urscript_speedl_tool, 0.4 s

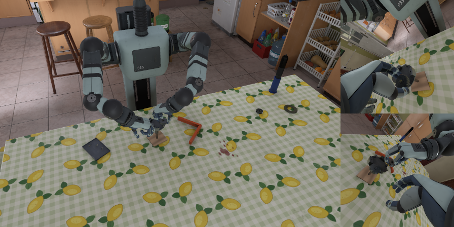R -105 728 663, 0 100 1, 95 0 31, 30, tips 12 18 105, 20 61 106, 5 61 105, -8 34 56. L -25 739 761, -1 100 0, 89 1 -45, 31, tips 13 -16 105, 19 -60 105, 6 -60 105, -8 -36 47. Base. Camera 882, 1 68 74, 100 -1 0

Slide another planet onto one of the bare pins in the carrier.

speedl(in_tool([0.000, 0.000, 0.000, 0.00, 0.00, 0.00]), a=5) # right
rq_move(160) # right
set_thumb([0.000, 0.000, 0.000]) # right
set_index([0.000, 0.000, 0.000]) # right
set_middle([0.000, 0.000, 0.000]) # right
set_ring([0.000, 0.000, 0.000]) # right
speedl(in_tool([0.000, 0.000, 0.000, 0.00, 0.00, 0.00]), a=5) # left
rq_move(202) # left
set_thumb([-0.003, 0.011, 0.001]) # left
set_index([0.000, -0.005, 0.000]) # left
set_middle([0.001, -0.006, 0.002]) # left
set_ring([0.000, 0.000, 0.000]) # left
set_base([0.000, 0.000, 0.000])
